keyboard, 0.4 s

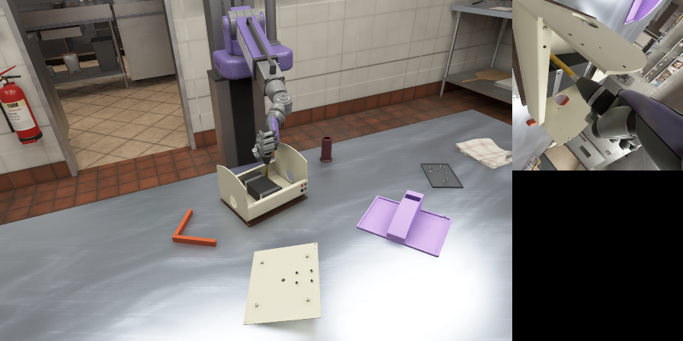R -53 539 972, -86 15 -48, 51 25 -82, 0, tips 37 65 102, 19 31 75, 5 29 74, -8 26 68, -20 29 64. Base. Camera 711, -3 53 84, 100 6 0

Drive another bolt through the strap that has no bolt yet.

> f1 w3
